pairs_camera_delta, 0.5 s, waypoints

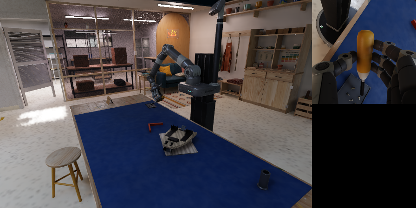R 42 -57 1913, 37 89 -28, -54 -4 -84, 28, tips 0 -26 175, 30 26 177, 0 25 177, -30 25 178. Base. Camera 690, -2 -94 -33

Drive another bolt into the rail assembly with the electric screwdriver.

position x=+2 y=+10 z=+8 rotation rx=+0.3 ry=-0.1 rz=+0.1 grip=-15 thumb thumb_x=+0 thumb_y=+22 thumb_z=-9 index index_x=+0 index_y=-14 index_z=-5 middle middle_x=+0 middle_y=-12 middle_z=-4 ring ring_x=+0 ring_y=-13 ring_z=-4 | base forward=+0 left=+0 turn_left=+0.0
